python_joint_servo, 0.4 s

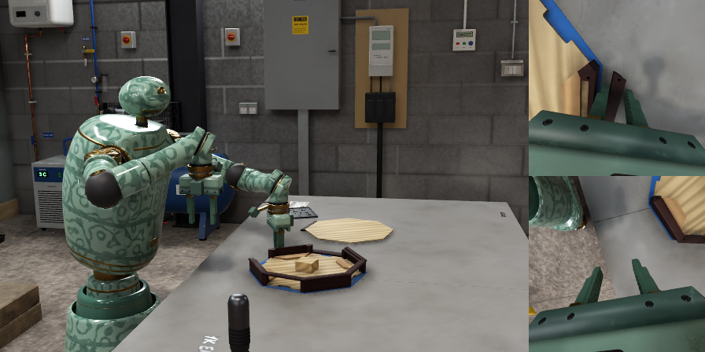R joints 104 67 -70 124 149 -134 18, 440 -299 932, 0 0 -100, 100 0 0, 50. L joints 86 -7 -67 55 99 -121 -57, 597 -48 772, 0 -1 -100, -45 89 -1, 26. Torso joints 178. Base. Camera 999 -1880 1373, -23 95 -19, 97 23 -2
right.servo_j([1.817, 1.169, -1.216, 2.159, 2.598, -2.331, 0.308])
right.gripper.move(0.050)
left.servo_j([1.498, -0.129, -1.161, 0.953, 1.729, -2.107, -0.986])
left.gripper.move(0.026)
torso.move(0.178)
base.move(0.000, 0.000, 0.000)

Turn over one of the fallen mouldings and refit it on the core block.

left.servo_j([1.498, -0.130, -1.157, 0.945, 1.733, -2.105, -0.995])
left.gripper.move(0.021)
